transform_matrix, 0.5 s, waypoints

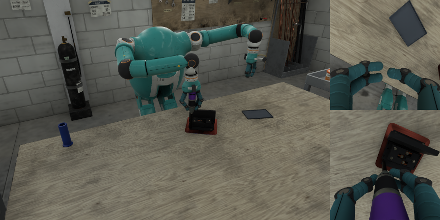R 542 -49 138, 1 3 -100, 21 98 3, 21, tips 0 -21 145, 12 17 146, -12 19 146. L 435 405 184, 0 0 -100, 49 -87 0, 7, tips 0 13 130, 12 -11 131, -12 -12 131. Base. Camera 1409 -568 664, -81 35 -47, 41 91 -3
right matrix: -0.978 0.208 0.006 0.542 0.208 0.977 0.033 -0.049 0.001 0.034 -0.999 0.138; gripper: 0.021; thumb: 0.000 -0.021 0.145; index: 0.012 0.017 0.146; middle: -0.012 0.019 0.146
left matrix: 0.869 0.495 -0.003 0.435 0.495 -0.869 -0.004 0.405 -0.004 0.002 -1.000 0.184; gripper: 0.007; thumb: 0.000 0.013 0.130; index: 0.012 -0.011 0.131; middle: -0.012 -0.012 0.131
base: 0.000 0.000 0.000

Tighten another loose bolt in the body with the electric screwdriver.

right matrix: -0.978 0.210 0.010 0.543 0.210 0.977 0.034 -0.050 -0.003 0.035 -0.999 0.131; gripper: 0.006; thumb: 0.000 0.009 0.131; index: 0.012 -0.004 0.136; middle: -0.012 -0.008 0.133
left matrix: 0.869 0.495 -0.004 0.436 0.495 -0.869 -0.004 0.405 -0.005 0.001 -1.000 0.183; thumb: 0.000 0.012 0.130; index: 0.012 -0.012 0.131
